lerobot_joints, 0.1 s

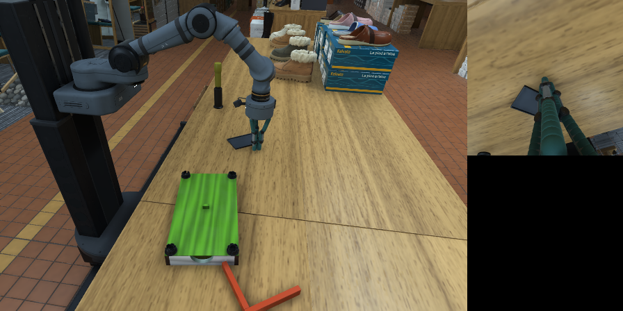R joints 4 -6 57 78 -14 53 -34, 664 1 13, -1 0 -100, 37 -93 0, 6. Torso joints 705. Base. Camera 708 -931 610, -12 81 -57, 99 15 2
{"j1.pos": 4.1, "j2.pos": -5.9, "j3.pos": 57.2, "j4.pos": 78.1, "j5.pos": -14.3, "j6.pos": 52.6, "j7.pos": -34.2, "grip.pos": 5, "t1.pos": 705.2, "forward.pos": 0.0, "left.pos": 0.0, "turn_left.pos": 0.0}

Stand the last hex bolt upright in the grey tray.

{"j1.pos": 4.1, "j2.pos": -5.9, "j3.pos": 57.2, "j4.pos": 78.1, "j5.pos": -14.3, "j6.pos": 52.7, "j7.pos": -34.2, "grip.pos": 6, "t1.pos": 705.2, "forward.pos": 0.0, "left.pos": 0.1, "turn_left.pos": 0.0}
